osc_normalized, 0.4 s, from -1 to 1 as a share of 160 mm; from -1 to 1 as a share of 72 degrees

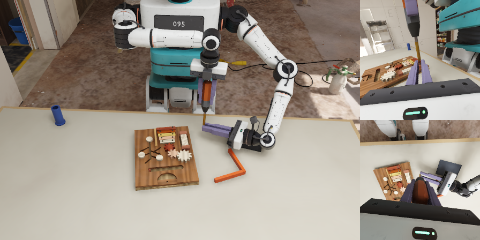R 381 122 225, 0 -1 -100, 17 98 -1, 33. L 384 128 83, -34 -94 -7, -94 34 -1, 10. Base. Camera 1364 76 975, -75 -4 -66, -6 100 0

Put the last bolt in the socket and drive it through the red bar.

[-0.003, -0.020, 0.005, 0.000, 0.000, 0.000, 0.63, 0.017, 0.066, 0.018, 0.016, -0.003, 0.009, 0.85, 0.000, 0.000, 0.000]
